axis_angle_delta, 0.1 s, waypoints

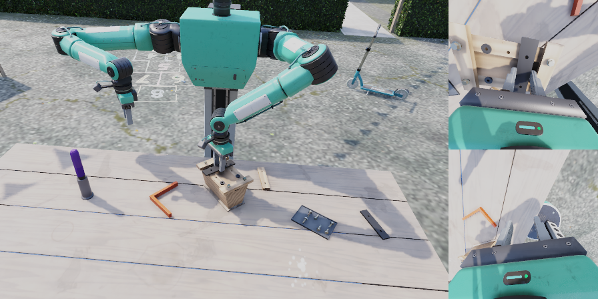R 361 -344 1013, 0 1 -100, -87 -50 0, 46. L 463 37 886, 0 0 -100, -78 -63 0, 30. Base. Camera 1412 95 1659, -81 -4 -59, -7 100 4

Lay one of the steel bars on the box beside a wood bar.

right position: 0.0 0.1 0.0; rotation: 0.41 -0.76 -0.51 0.3
left position: 0.0 0.0 0.0; rotation: 0.66 0.26 0.70 0.6; gripper: 4.4
base: 0.0 0.0 0.0
